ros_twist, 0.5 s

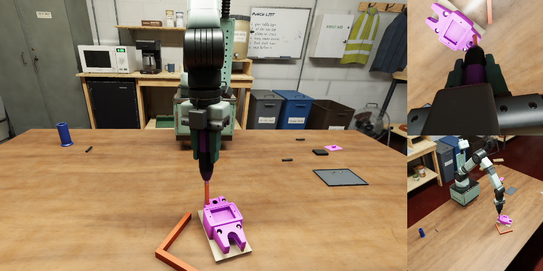R 472 -22 958, 4 5 -100, -48 -88 -6, 32. Camera 877 -56 1187, -91 6 -41, 5 100 3

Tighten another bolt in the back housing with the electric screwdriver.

twist: {linear: {x: 0.070, y: -0.042, z: -0.002}, angular: {x: 0.00, y: -0.01, z: 1.10}}
gripper: {position: 0.000}
